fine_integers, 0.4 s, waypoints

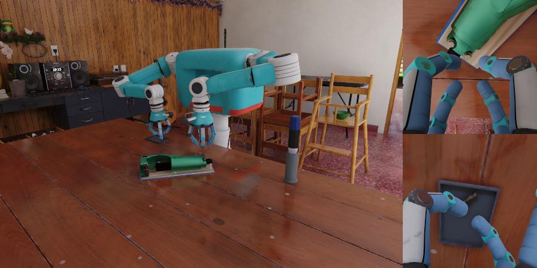R 294 -140 800, -7 5 -100, 78 -63 -9, 12, tips 0 -13 111, 96 0 109, 0 13 111, -95 0 110. L 402 234 866, -1 0 -100, 71 -70 -1, 31, tips 0 22 123, 22 0 123, 0 -22 123, -22 0 123. Base. Camera 1146 902 1216, -71 -64 -30, -67 75 -2
29400,-13968,79963,-27614,-13210,683,1177,0,-1263,11140,9629,0,10854,0,1254,11117,-9450,0,11013,40225,23389,86569,-28954,-12094,103,3052,0,2196,12295,2196,0,12315,0,-2196,12337,-2163,0,12342,0,0,0

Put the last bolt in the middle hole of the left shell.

29329,-13946,77470,-27606,-13212,680,1212,0,-1258,11146,9580,0,10896,0,1329,11126,-9583,0,10883,39706,19295,90212,-30614,-12765,1337,3822,0,2590,12296,2535,0,12316,0,-2578,12337,-2463,0,12342,0,-1,2
